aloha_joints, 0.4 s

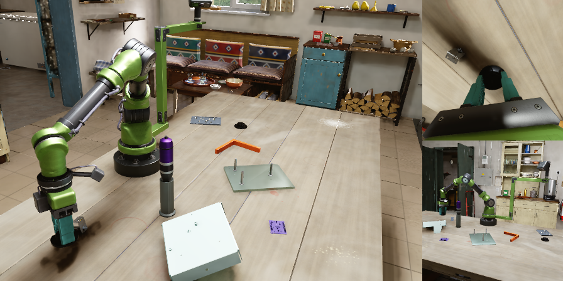R joints 45 43 -44 92 16 68 -2, 120 -454 835, 2 -3 -100, 89 -45 3, 37. Camera 668 -895 1361, -36 84 -41, 91 41 4
[0.781, 0.743, -0.776, 1.606, 0.283, 1.195, -0.027, 0.40]

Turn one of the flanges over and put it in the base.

[0.567, 0.563, -0.736, 1.712, 0.150, 1.170, -0.116, 0.35]
